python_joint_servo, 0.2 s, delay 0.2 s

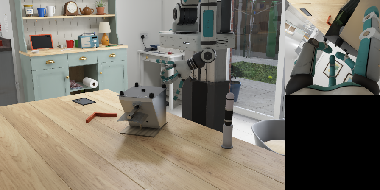R joints -68 47 130 -64 61 105, 339 162 229, 59 -63 -50, 80 54 27, 15, tips 0 -15 133, 105 -34 136, 11 12 133, -9 12 133, -107 -35 134. Torso joints 835. Base. Camera 1339 1481 571, -54 -81 -24, -83 56 -2
arm.servo_j([-1.184, 0.812, 2.276, -1.110, 1.072, 1.832])
arm.gripper.move(0.015)
arm.move_thumb(0.000, -0.015, 0.133)
arm.move_index(0.105, -0.034, 0.136)
arm.move_middle(0.011, 0.012, 0.133)
arm.move_ring(-0.009, 0.012, 0.133)
arm.move_little(-0.107, -0.035, 0.134)
torso.move(0.835)
base.move(0.000, 0.000, 0.000)

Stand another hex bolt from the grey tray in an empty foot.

arm.servo_j([-1.014, 0.558, 2.417, -1.124, 0.746, 1.612])
arm.gripper.move(0.014)
arm.move_thumb(0.000, -0.015, 0.132)
arm.move_index(0.112, -0.037, 0.130)
arm.move_middle(0.009, 0.012, 0.132)
arm.move_ring(-0.009, 0.011, 0.133)
arm.move_little(-0.112, -0.037, 0.129)
